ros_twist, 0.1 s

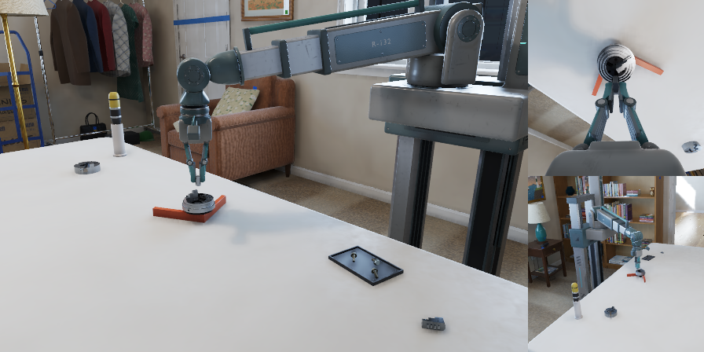R 552 -316 95, 0 0 -100, 82 -58 0, 7. Base. Camera 1106 475 405, -66 -68 -31, -72 70 0

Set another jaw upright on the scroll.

twist: {linear: {x: 0.000, y: 0.000, z: -0.030}, angular: {x: -0.06, y: 0.06, z: 0.00}}
gripper: {position: 0.000}
cmd_vel: {linear: {x: 0.000, y: 0.000}, angular: {z: 0.00}}
